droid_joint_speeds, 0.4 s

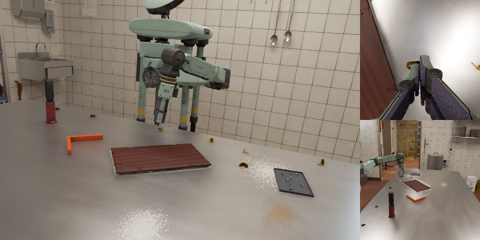R joints -90 94 72 115 74 97 39, 607 202 97, 10 -13 -99, -91 -41 -4, 0. Torso joints 546. Base. Camera 1539 603 403, -91 -31 -29, -34 94 8

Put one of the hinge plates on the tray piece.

[-0.10, -0.09, 0.16, -0.37, 0.13, -0.06, -0.06, 1.00, 0.000, 0.000, 0.000, 0.000]
